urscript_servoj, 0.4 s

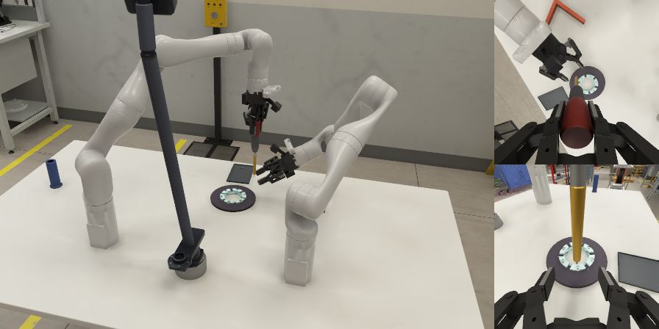R joints -26 61 -33 97 -31 59 136, 453 -126 101, -30 82 -49, 94 34 0, 65. L joints 43 39 -12 51 8 91 59, 444 -101 308, 0 0 -100, -93 36 0, 34. Camera -1001 -411 991, 85 20 -49, 24 -97 2
servoj([-0.4530, 1.0596, -0.5740, 1.6947, -0.5487, 1.0242, 2.3673]) # right
rq_move(62) # right
servoj([0.7527, 0.6866, -0.2108, 0.8829, 0.1315, 1.5826, 1.0212]) # left
rq_move(153) # left

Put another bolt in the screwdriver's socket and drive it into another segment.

servoj([-0.4181, 1.1542, -0.5780, 1.7101, -0.5639, 0.9258, 2.4207]) # right
rq_move(16) # right
servoj([0.6735, 0.6411, -0.2576, 1.0085, 0.1537, 1.5093, 1.2409]) # left
rq_move(183) # left
